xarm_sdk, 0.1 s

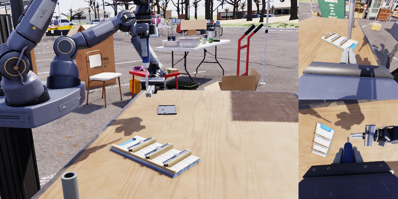R 494 79 1094, 2 0 -100, 0 100 0, 31. L 494 104 910, -1 -96 -27, -100 2 -2, 2. Base. Camera 775 -1106 1231, -22 94 -27, 98 22 -4
right.set_servo_cartesian([493.7, 78.8, 1093.7, -179.8, 1.1, 179.7])
right.set_gripper_position(236)
left.set_servo_cartesian([493.9, 104.3, 909.6, -175.6, -74.5, -95.3])
left.set_gripper_position(14)
base.move(0.0, 0.0, 0.0)

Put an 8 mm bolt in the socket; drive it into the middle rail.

right.set_servo_cartesian([493.7, 78.8, 1094.6, -179.8, 1.1, 179.7])
right.set_gripper_position(1)
left.set_servo_cartesian([493.8, 92.3, 914.5, -180.5, -75.9, -90.2])
left.set_gripper_position(18)
base.move(0.1, -0.1, 0.0)
